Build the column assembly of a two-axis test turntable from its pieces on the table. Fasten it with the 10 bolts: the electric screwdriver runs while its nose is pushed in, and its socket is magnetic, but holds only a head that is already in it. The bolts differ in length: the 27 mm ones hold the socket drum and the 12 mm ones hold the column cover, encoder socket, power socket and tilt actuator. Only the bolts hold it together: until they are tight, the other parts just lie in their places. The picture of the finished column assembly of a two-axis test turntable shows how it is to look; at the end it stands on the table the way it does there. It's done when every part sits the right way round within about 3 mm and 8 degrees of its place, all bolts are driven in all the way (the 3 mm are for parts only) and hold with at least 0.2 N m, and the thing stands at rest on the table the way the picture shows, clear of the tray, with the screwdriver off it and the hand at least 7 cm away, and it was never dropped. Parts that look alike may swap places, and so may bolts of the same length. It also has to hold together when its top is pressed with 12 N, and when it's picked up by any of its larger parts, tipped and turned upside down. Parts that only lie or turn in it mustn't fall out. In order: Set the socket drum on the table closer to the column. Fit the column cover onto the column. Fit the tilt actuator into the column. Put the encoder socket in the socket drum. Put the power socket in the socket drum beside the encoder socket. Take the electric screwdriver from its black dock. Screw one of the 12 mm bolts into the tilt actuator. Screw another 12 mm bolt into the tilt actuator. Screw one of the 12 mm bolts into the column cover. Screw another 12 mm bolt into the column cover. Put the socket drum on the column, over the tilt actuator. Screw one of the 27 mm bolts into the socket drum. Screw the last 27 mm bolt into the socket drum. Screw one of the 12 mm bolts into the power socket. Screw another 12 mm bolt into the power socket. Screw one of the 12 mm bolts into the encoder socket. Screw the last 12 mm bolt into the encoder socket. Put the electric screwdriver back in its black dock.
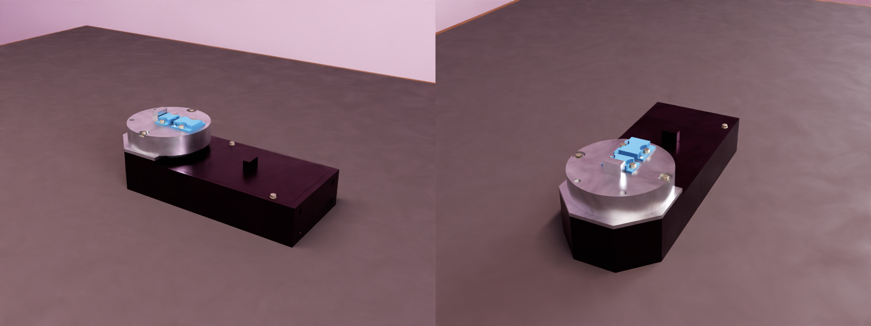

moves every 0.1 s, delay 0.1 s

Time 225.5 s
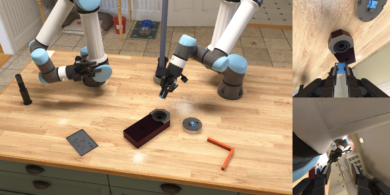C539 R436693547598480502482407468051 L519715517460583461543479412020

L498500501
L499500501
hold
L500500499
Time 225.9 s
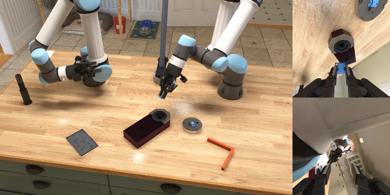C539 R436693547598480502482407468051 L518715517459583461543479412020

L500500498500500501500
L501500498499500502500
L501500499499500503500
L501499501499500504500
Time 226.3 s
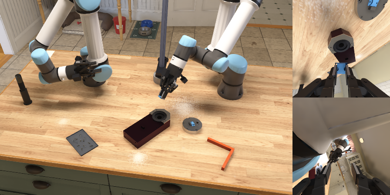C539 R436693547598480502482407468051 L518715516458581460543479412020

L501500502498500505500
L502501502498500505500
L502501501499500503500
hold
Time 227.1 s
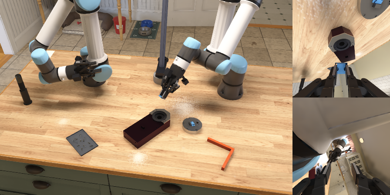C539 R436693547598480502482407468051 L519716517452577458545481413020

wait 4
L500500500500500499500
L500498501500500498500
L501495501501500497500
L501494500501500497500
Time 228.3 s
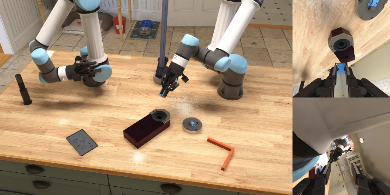C539 R436693547598480502482407468051 L519713518456580459544480412020

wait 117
R500500500500500500503
R500495500 L503502498501500498500
R499488501 L508505497502500496500
R499478501 L518509494503499493500
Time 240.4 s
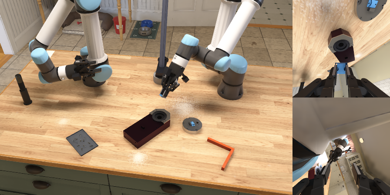C539 R436691547598480502482407468054 L520714517457581460543480412020

R499466500 L528515491505499488500
R499457500 L535519489507500485500
R501453500 L539521486509500484500
R500451500 L542522486511500484500
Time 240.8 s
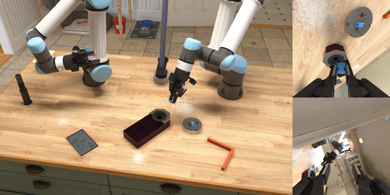C539 R436676547598481502483407468054 L533721513472590467540480411020

R498451501 L544522486512500485500
R491454500503502499500 L543521486512501487500
R481458498507505500500 L539520485513501488500
R469472496511508501500 L534521486513501490500
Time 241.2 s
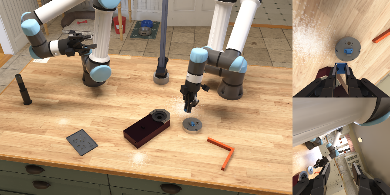C539 R433655547598483499483408466054 L552731507491598485535489407020

R458488495514511502500 L530523489512501492500
R451501496517513501500 L521522494508501495500
R450506497518513500504 L510518498504500497500
R451509498517513500500 L503512499
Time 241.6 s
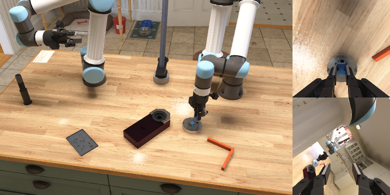C539 R415650546597489479479417449054 L563740503500600500534500406020

R451511499516513499500
R450513501517514498500
R450515503517514498500
R451516505516514497500
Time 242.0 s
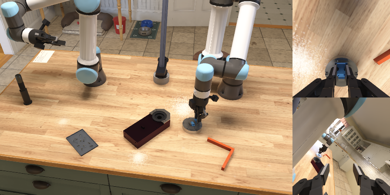C539 R393655546590496458466432435058 L563742503501600500534500406020

R452516507515515496500
R452514507515515496500
R450513508515515495500
R450512509514515494500
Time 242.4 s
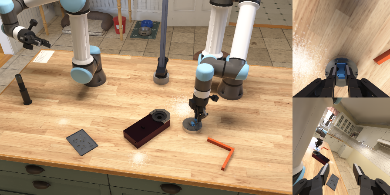C539 R372661548579503439448450430058 L563742503501600500534500406020

R451512511513516493500
R453512513513516493500
R453513516512516492500
R452514517511517492500
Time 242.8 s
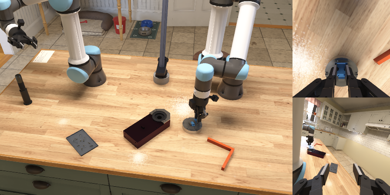C539 R351666554564509424429471436058 L563742503501600500534500406020

R454516518511517491500
R457518519510516491500
R458521519509516491500
R466529515507513493500
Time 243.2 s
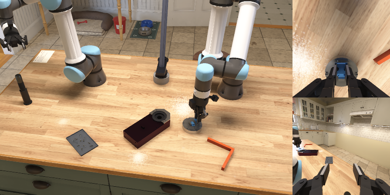C539 R332673562546515413413490452058 L563742503501600500534500406020

R474539510505511494500
R484546506503507496500
R494548503
R498549501501502500500
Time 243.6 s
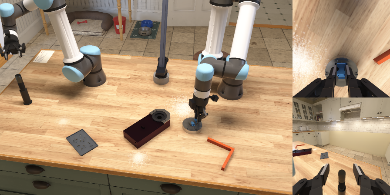C539 R322690565537517408407500463058 L563742503501600500534500406020

R500550501
R500548501
R499544500
R499536500
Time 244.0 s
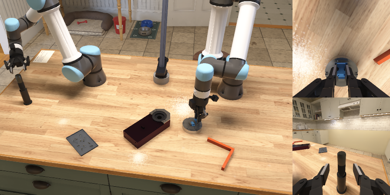C539 R322712566536516408407500464058 L563742503501600500534500406020

R500525499
R500513499
R500504499
hold
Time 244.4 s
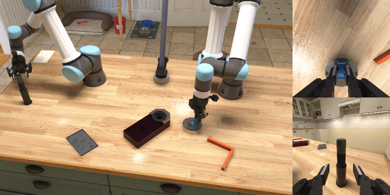C539 R322721565535517408407500464058 L563742503501600500534500406020

R500500500
hold
hold
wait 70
L500502499501500497500
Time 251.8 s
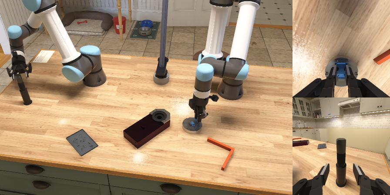C539 R322721565535517408407500464058 L563742503501600500534500406020

L500504499502500494500
L500505499502501494500
L500505500502501494500
L500504500
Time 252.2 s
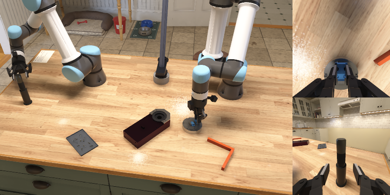C539 R322721565535517408407500464058 L563744502507600503533500406020

L500504500
hold
hold
L499501499
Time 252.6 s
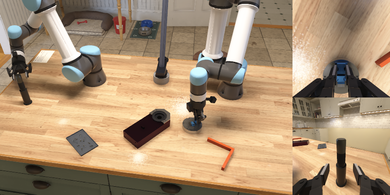C539 R322721565535517408407500464058 L563745502511599504533500406020

hold
L498501499
L498501499
L498501499
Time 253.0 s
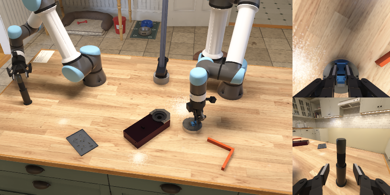C539 R322721565535517408407500464058 L563745502511599504533500406020

L498501500
hold
hold
L500500499
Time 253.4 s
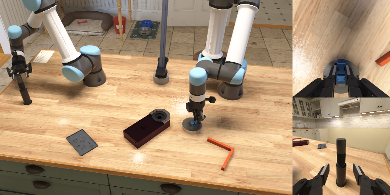C539 R322721565535517408407500464058 L563746502511599504533500406020

L500500499500500501500
L501500499499500502500
L501500499498500503500
L501501500498500504500
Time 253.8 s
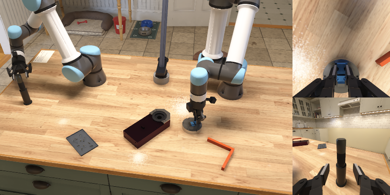C539 R322721565535517408407500464058 L563746502508600503533500406020

L500501500498500504500
L501501501499500504500
L501500501499500504500
L501500501
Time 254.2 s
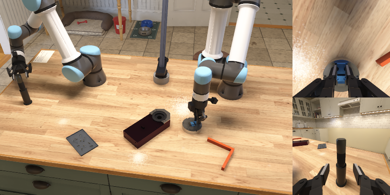C539 R322721565535517408407500464058 L563746502502600501533500406020

L501501501
L501501500
hold
hold
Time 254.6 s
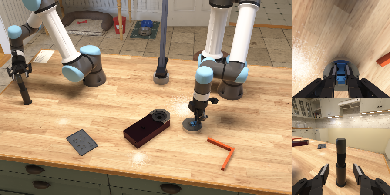C539 R322721565535517408407500464058 L563746502501600500533500406020

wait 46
L500499500
hold
L500500500
hold
hold
hold
hold
hold
hold
hold
hold
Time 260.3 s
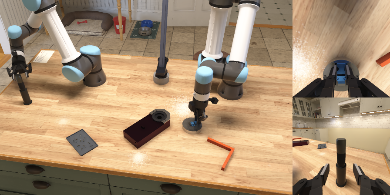C539 R322721565535517408407500464058 L563746502501600500533500406020

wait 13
R501501498
R503503493
R505504486
R508505479
R510505475
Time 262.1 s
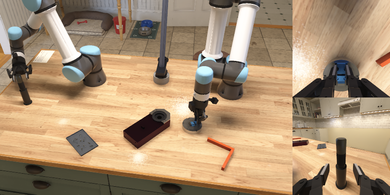C539 R323722562535517408407500464058 L563746502501600500533500406020

R510504476
R508503481
R506503486
R503502492
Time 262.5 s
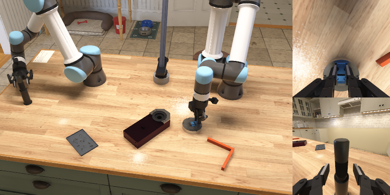C539 R327724552536517408407500464058 L563746502501600500533500406020

R502501497
hold
R500500500
R500500500500500500460
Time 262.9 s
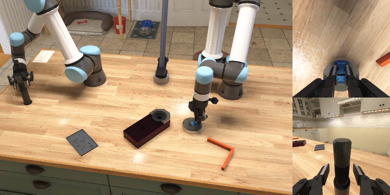C539 R328725550535517408407500464058 L563746502501600500533500406020

R500500500500500500460
R500500500500500500460
R501500500500500500490
R501500500500500500490
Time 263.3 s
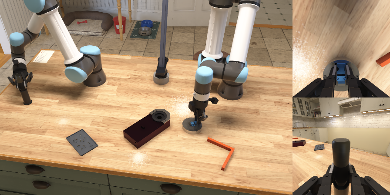C539 R328725550535518408407500464030 L563746502501600500533500406020

R501500500500500500490
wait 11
L500499500500500500514
L500499500500500500506
hold
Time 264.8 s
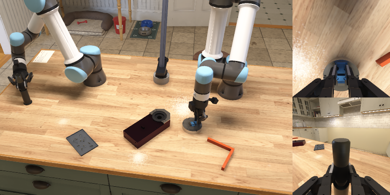C539 R328725550535518408407499465030 L563746502501600500533500406033

hold
hold
R500495501 L501496500
R500489501 L501489500
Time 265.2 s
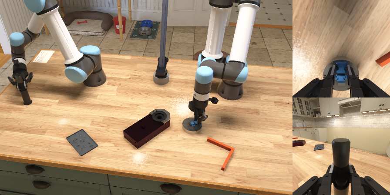C539 R328725550535518408407500464030 L563745502501600500533500406026

R500479500 L495481500
R500471499 L487475500500500500505
R500465500 L475474501500501500500
R499463501 L463474501500502500503
